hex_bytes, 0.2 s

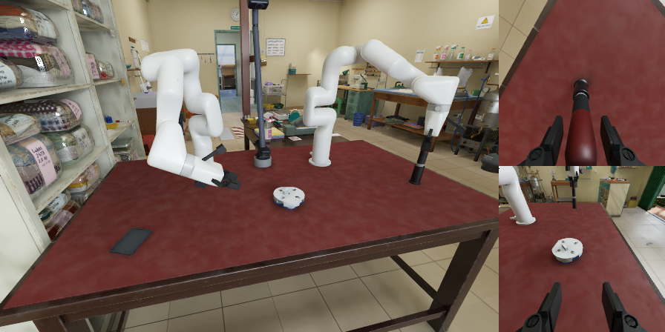R -65 368 706, 87 45 19, 21 0 -98, 54. L 784 334 961, -1 100 0, -63 -1 -77, 50. Camera 527, -1 41 91, 100 2 0

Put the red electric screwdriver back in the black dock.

8008008008008008006388018037E48008008006F1
